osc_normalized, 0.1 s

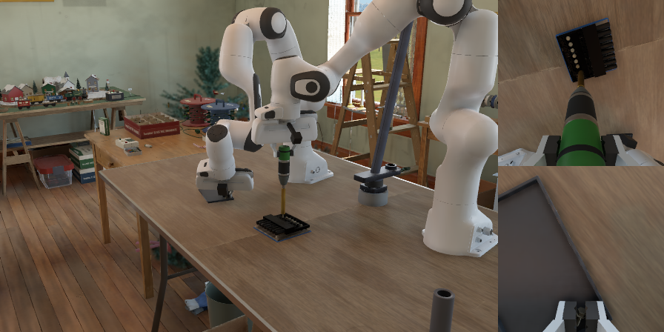R 411 -311 19, -27 -32 -91, -77 64 0, 8. L 365 -21 233, 2 0 -100, 97 -26 2, 35. Camera 1202 1146 635, -50 -82 -30, -85 52 -2

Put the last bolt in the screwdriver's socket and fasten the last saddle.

[0.000, 0.000, 0.000, 0.000, 0.000, 0.000, 1.00, 0.000, 0.000, 0.008, 0.000, 0.000, 0.000, 1.00]
